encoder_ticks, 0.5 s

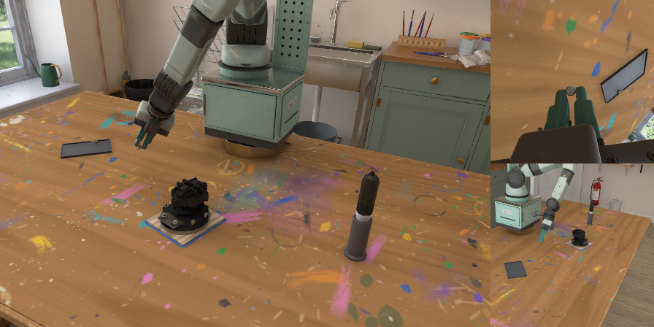R joints -27 59 -40 138 -3 -6 -26, 290 -206 86, -3 -55 -83, 52 -72 46, 11. Camera 1057 463 545, -80 -37 -47, -43 90 3
1741,2719,1592,3615,2018,1981,1754,11

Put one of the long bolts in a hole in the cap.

1715,2578,1686,3624,2125,2043,1874,0
